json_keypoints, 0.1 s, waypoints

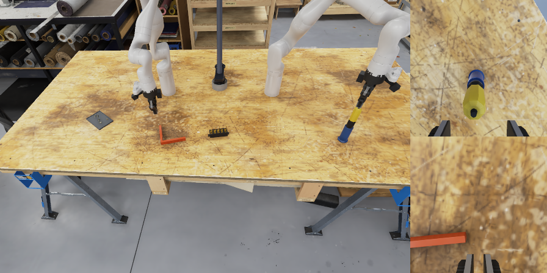R 377 -329 120, -2 1 -100, -98 -18 2, 10. L 457 642 260, 0 0 -100, 82 -57 0, 56. Camera 1360 70 965, -68 -10 -73, -8 99 -5
{"right": {"points": [378.8, -329.3, 240.1, 391.5, -326.0, 119.9, 362.1, -331.4, 120.3]}, "left": {"points": [456.2, 642.4, 379.5, 488.0, 620.7, 259.6, 425.3, 664.1, 259.4]}}

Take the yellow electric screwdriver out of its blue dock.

{"right": {"points": [366.8, -429.9, 233.6, 380.2, -432.4, 113.4, 351.0, -425.9, 113.8]}, "left": {"points": [456.1, 641.9, 379.8, 488.1, 620.0, 259.9, 424.7, 663.6, 259.7]}}
